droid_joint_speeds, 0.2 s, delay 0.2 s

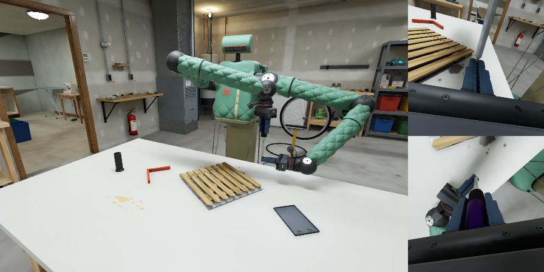R joints 105 -5 -102 100 -77 73 -44, 530 336 253, -1 1 -100, -56 -83 0, 30. L joints 36 80 -72 111 -7 58 -123, 527 348 93, -1 -100 -6, -100 1 0, 2. Torso joints 676. Base. Camera 1536 539 539, -83 -46 -31, -48 88 0

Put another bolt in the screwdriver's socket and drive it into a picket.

[-0.02, 0.00, -0.02, 0.00, -0.02, -0.02, 0.00, 0.82, 0.00, 0.00, 0.00, 0.00, 0.00, 0.00, 0.00, 0.97, 0.000, 0.000, 0.000, 0.00]
